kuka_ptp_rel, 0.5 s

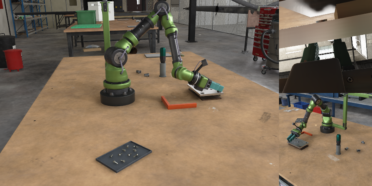R joints -20 47 -38 132 138 77 9, 485 -73 816, 92 2 -39, -2 100 0, 29. Camera -70 -1216 1199, 14 94 -32, 99 -15 -2

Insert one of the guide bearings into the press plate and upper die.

PTP_REL {A1 0.30, A2 0.42, A3 0.25, A4 -0.56, A5 -0.33, A6 -1.65, A7 1.03}
GRIP(0.5)
